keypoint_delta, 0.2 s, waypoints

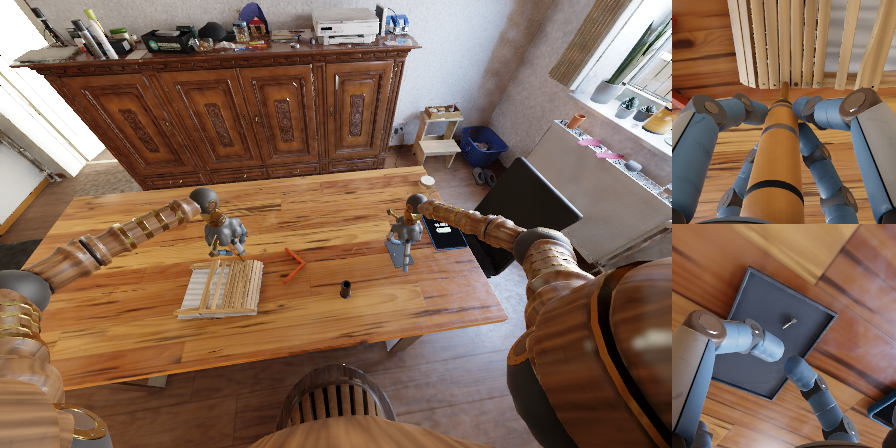R 312 956 619, 0 100 -1, 100 0 -6, 8, tips 0 -14 163, 146 0 157, 0 14 163, -144 0 160. L -405 813 506, 1 100 1, -68 1 -74, 22, tips 0 24 179, 25 -8 178, -4 -17 177, -17 6 176. Base. Camera 990, 0 79 61, 100 0 0

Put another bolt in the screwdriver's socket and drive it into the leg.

R500500500495500500504500500t500500500i501500500m500500500r498500498 L500501500504499512487500493t501492496i486512493m504500500r498498501 B500500500
